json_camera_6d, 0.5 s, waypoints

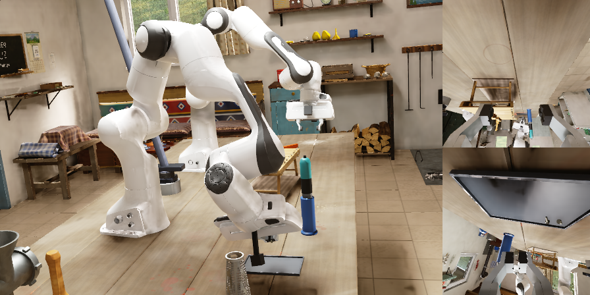R 124 225 1273, 46 58 68, -88 21 42, 6. L 372 -84 2136, -6 98 -18, 93 -1 -36, 60. Camera 579, -9 -97 -22
{"right": {"position": [0.124, 0.225, 1.273], "rotation": [-0.100, 0.790, -0.605, -0.883, 0.210, 0.420], "gripper": 0.006}, "left": {"position": [0.372, -0.084, 2.136], "rotation": [0.355, 0.194, 0.915, 0.933, -0.010, -0.360], "gripper": 0.060}}

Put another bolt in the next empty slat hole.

{"right": {"position": [0.135, 0.155, 1.329], "rotation": [0.405, 0.534, -0.742, -0.847, 0.524, -0.085], "gripper": 0.000}, "left": {"position": [0.372, -0.084, 2.136], "rotation": [0.355, 0.193, 0.915, 0.933, -0.011, -0.360], "gripper": 0.060}}
